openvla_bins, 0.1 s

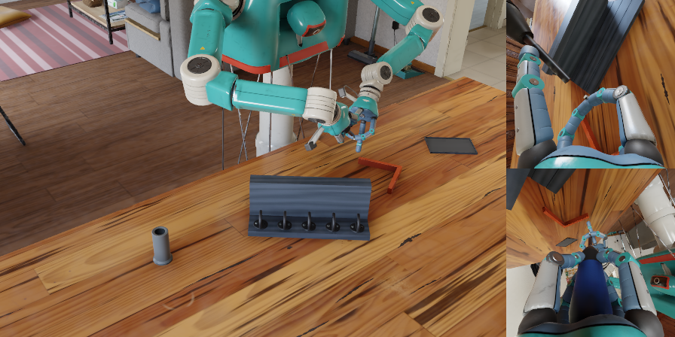R 225 -111 1469, 36 14 92, -13 -97 19, 28, tips 0 -20 123, 20 0 123, 0 21 123, -21 0 122. L 286 -84 1625, -36 90 -25, -89 -24 39, 0, tips 0 5 111, 87 0 116, 0 -6 111, -87 0 116. Base. Camera 1702, 0 -84 -54

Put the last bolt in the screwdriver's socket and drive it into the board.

129 128 130 128 128 128 27 128 128 128 128 128 128 128 128 128 128 128 128 128 128 128 128 128 128 0 128 128 128 128 128 128 128 128 128 128 128 128 128 128 128
